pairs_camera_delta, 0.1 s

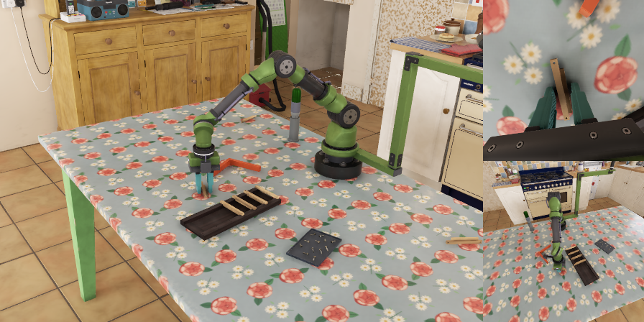R -122 90 1660, -2 90 43, 97 -8 21, 27. Camera 814, 2 -90 -43

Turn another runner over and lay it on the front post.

position x=+0 y=+0 z=+1 grip=-16
